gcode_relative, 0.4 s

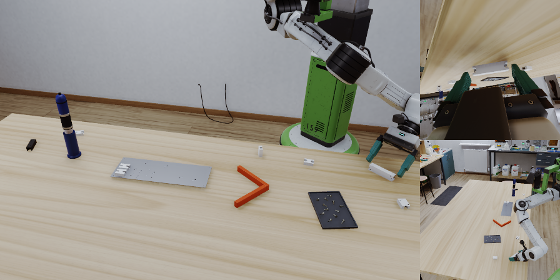R 350 486 30, 71 -2 -71, 2 100 -1, 94. Base. Camera 1394 840 721, -55 -64 -53, -76 65 0

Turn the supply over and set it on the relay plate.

G91 G1 X0.6 Y0.6 Z-8.2
